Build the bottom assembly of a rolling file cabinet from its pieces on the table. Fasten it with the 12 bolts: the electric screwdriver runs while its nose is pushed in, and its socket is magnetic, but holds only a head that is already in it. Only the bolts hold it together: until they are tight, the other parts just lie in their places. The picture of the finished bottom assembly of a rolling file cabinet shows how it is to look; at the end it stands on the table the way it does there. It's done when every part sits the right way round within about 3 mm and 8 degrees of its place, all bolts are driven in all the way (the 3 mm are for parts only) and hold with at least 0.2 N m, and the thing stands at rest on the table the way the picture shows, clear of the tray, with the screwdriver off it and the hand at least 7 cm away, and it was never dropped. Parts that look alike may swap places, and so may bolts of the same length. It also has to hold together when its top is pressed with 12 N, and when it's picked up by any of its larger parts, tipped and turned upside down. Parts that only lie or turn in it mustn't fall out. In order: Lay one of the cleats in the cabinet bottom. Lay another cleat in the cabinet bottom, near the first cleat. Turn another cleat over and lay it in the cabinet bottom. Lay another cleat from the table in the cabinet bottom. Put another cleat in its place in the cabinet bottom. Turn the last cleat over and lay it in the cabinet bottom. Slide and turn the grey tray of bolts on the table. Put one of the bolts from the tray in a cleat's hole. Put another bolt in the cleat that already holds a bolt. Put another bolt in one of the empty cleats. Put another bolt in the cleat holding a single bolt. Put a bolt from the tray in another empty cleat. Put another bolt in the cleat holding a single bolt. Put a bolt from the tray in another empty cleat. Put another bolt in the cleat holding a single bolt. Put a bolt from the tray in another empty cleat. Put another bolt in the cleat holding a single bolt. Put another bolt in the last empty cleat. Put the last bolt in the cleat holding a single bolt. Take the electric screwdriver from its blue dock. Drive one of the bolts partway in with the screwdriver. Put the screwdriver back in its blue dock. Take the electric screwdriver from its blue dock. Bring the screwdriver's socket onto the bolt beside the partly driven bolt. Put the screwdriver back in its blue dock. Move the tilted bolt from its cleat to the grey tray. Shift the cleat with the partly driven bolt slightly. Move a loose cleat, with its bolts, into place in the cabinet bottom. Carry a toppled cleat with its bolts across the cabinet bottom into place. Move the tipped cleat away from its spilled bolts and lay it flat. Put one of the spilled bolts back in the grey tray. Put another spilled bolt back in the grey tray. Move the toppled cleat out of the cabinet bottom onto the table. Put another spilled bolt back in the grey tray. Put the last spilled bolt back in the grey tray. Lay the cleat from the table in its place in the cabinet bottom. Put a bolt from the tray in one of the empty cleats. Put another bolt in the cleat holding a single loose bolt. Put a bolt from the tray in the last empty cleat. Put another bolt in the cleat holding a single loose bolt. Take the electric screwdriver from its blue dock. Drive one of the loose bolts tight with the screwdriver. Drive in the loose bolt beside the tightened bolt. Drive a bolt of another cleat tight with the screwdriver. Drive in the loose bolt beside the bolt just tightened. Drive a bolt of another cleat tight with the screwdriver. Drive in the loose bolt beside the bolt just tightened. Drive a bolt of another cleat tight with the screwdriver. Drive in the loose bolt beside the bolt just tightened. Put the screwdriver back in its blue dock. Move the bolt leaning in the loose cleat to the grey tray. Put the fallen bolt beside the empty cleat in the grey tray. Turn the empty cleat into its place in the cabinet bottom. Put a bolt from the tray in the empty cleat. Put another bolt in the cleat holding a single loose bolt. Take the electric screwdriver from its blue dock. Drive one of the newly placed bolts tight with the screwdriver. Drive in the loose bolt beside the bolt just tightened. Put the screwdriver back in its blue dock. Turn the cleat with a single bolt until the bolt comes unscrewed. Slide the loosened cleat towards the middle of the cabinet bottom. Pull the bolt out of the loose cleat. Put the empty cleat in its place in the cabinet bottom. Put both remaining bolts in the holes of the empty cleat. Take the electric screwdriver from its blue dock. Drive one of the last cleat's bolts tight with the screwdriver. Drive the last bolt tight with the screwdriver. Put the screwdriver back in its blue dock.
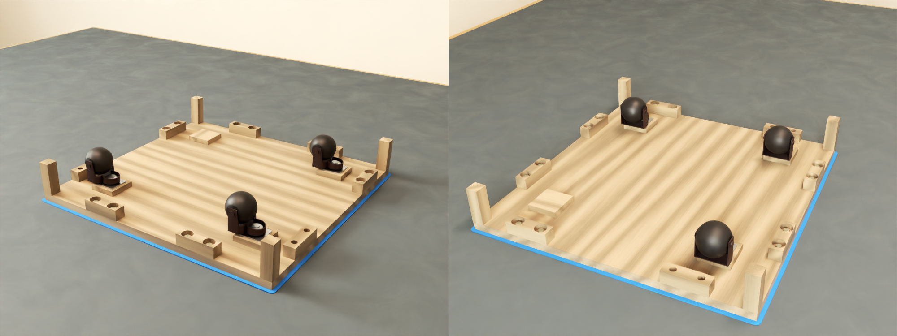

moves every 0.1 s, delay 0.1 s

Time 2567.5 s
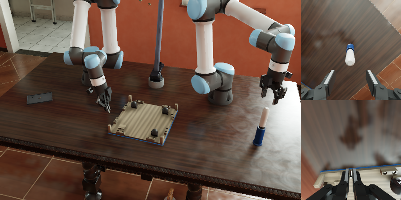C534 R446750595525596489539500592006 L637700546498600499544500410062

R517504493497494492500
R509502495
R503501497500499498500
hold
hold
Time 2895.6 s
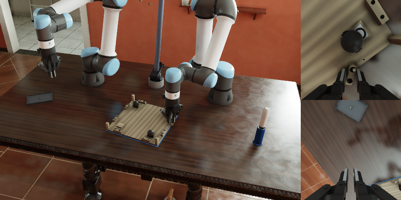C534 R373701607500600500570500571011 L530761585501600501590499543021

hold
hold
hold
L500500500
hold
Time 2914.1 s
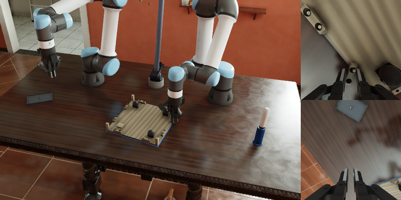C534 R373701607500600500570500571011 L533761588500600500451500587020

hold
L500500500500500500490
hold
L500500500500500500514
hold
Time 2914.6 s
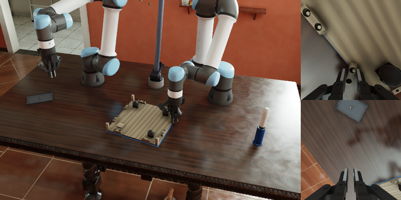C534 R373701607500600500570500571011 L533761588500600500453500588019

hold
L500500500500499500484
hold
hold
hold
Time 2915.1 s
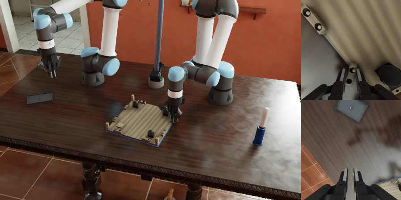C534 R373701607500600500570500571011 L533761588500600500452500588020

hold
hold
hold
hold
hold
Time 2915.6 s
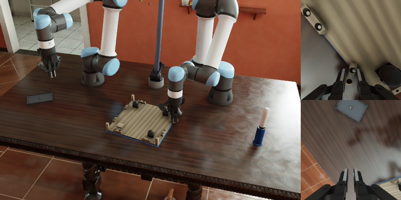C534 R373701607500600500570500571011 L533761588500600500452500588020

hold
hold
hold
hold
hold
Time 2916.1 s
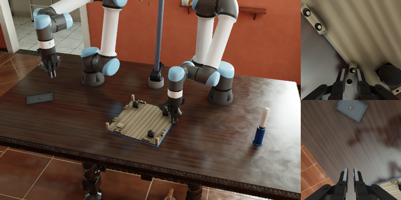C534 R373701607500600500570500571011 L533761588500600500452500588020

hold
hold
hold
hold
hold
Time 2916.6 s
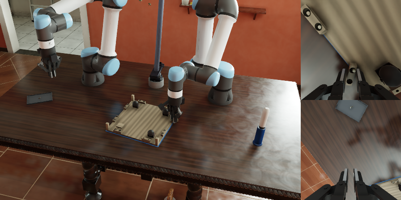C534 R373701607500600500570500571011 L533761588500600500452500588020

hold
hold
hold
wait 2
L500500500500498500500
L501499501500495500500
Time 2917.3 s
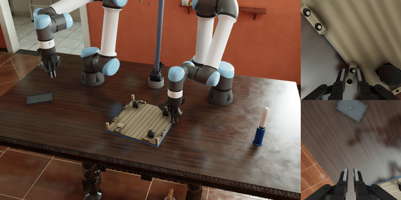C534 R373701607500600500570500571011 L533761588500600500451500587020

L500499501500492500500
L500500501500491500500
L500501501500491500500
L500501501501491500500
L500500502501491500500
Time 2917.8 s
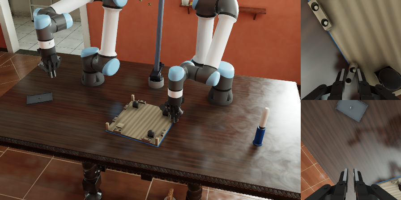C534 R373701607500600500570500571011 L534760588500600500439500579022

L500500502500491500496
hold
hold
hold
hold
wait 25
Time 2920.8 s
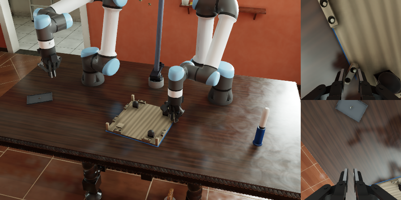C534 R373701607500600500570500571011 L534760589500600500433501574024

hold
hold
hold
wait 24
L500501502501500500500
L500501501501505500500
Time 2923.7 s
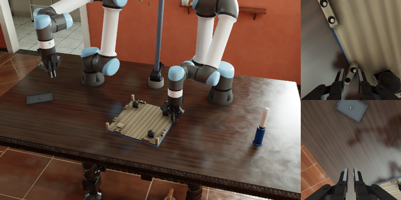C534 R373701607500600500570500571011 L534760589500600500433501574024

L500501500501507500500
L500501501501502500500
L500501501500496500500
L500501501500494500500
L499501502500493500500
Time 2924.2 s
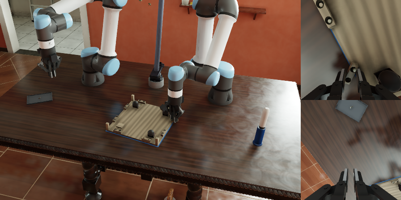C534 R373701607500600500570500571011 L534760589501600500435501576023

L499501501500495501500
hold
L500501501
hold
hold
